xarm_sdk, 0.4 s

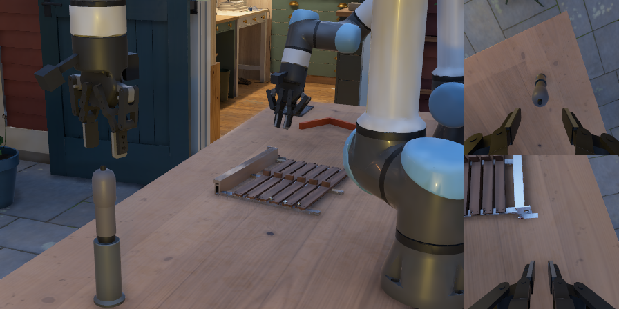R 514 -250 80, 9 31 -95, 97 -22 2, 20. L 511 643 255, 0 0 -100, 92 -39 0, 63. Camera 13 1418 513, 35 -89 -29, -93 -37 1
right.set_servo_cartesian([513.8, -250.5, 80.3, 178.9, -18.7, 77.5])
right.set_gripper_position(199)
left.set_servo_cartesian([510.8, 643.0, 255.5, -179.8, 0.0, 66.9])
left.set_gripper_position(623)

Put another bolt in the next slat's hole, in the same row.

right.set_servo_cartesian([537.3, -349.2, 79.6, 179.3, -29.7, 76.4])
left.set_servo_cartesian([511.0, 642.8, 255.6, -179.7, 0.0, 67.0])
